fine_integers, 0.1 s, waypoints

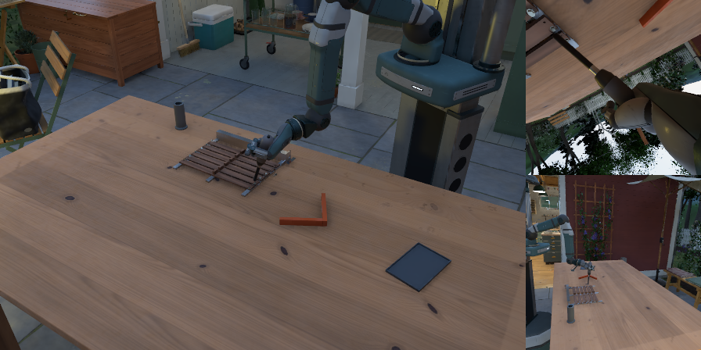R 660 -50 179, 81 -57 11, 56 72 -41, 0, tips 36 64 103, 20 37 69, 6 35 69. Base. Camera 1239 1015 880, -43 -71 -55, -85 52 -1
65996,-5032,17943,1394,15077,-8403,0,3570,6352,10315,1970,3661,6872,561,3480,6920,0,0,0

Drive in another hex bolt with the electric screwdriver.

65565,-6522,19321,1356,15107,-8409,0,3481,6581,10196,2053,4555,5725,580,4377,5770,5,1,-6
